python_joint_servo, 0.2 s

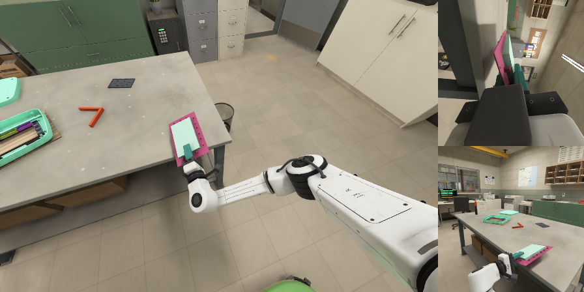R joints 30 48 -127 80 -50 -81 17, 872 176 823, 100 0 -1, 1 30 96, 16. Torso joints 440. Base. Head -20 56. Camera 509 171 1349, 52 -19 -83, -34 -94 0
arm.servo_j([0.531, 0.845, -2.223, 1.404, -0.873, -1.407, 0.297])
arm.gripper.move(0.016)
torso.move(0.440)
base.move(0.000, 0.000, 0.000)
head.move(-0.347, 0.979)

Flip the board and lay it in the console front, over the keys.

arm.servo_j([0.518, 0.886, -2.246, 1.444, -0.843, -1.449, 0.080])
arm.gripper.move(0.000)
